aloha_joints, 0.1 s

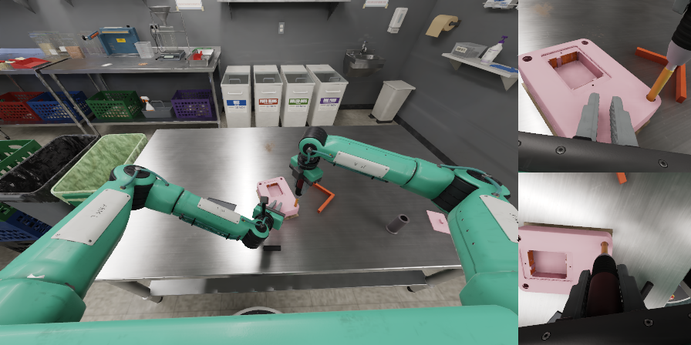R joints 71 41 -77 106 -103 94 123, 558 -173 189, -1 2 -100, -87 -50 0, 30. L joints 73 13 -121 105 -13 -66 -70, 554 -93 86, 80 -45 -40, -50 -87 0, 14. Torso joints 674. Base. Camera 136 -3 707, 70 -2 -72, -3 -100 0
[1.267, 0.228, -2.104, 1.828, -0.226, -1.144, -1.224, 0.12, 1.235, 0.709, -1.335, 1.847, -1.802, 1.638, 2.147, 0.27, 0.674, 0.000, 0.000, 0.000]

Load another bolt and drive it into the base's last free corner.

[1.267, 0.228, -2.104, 1.827, -0.226, -1.143, -1.224, 0.12, 1.233, 0.707, -1.341, 1.846, -1.811, 1.638, 2.148, 0.09, 0.674, 0.000, 0.000, 0.000]
